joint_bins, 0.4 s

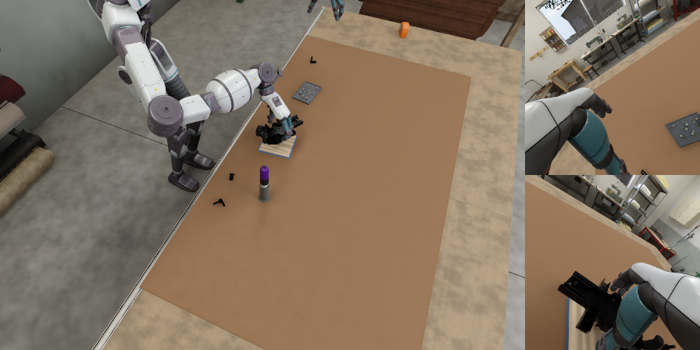R joints 79 38 -82 108 28 -95 98, 684 -132 861, -3 -5 -100, 87 -50 0, 97, tips 21 -1 154, 34 116 155, 9 117 154. L joints 74 80 -55 113 65 -62 36, 660 461 1076, 0 0 -100, -100 0 0, 119, tips 21 14 152, 30 -130 154, 6 -130 154. Torso joints 510. Base. Camera 1089 -1178 2033, -25 54 -80, 91 42 0

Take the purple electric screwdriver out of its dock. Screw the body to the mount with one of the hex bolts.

132 130 134 134 134 120 124 208 128 128 128 128 128 128 128 128 128 128 128 128 128 128 128 128 255 128 128 128 128 128 128 128 128 128 128 128 128 128
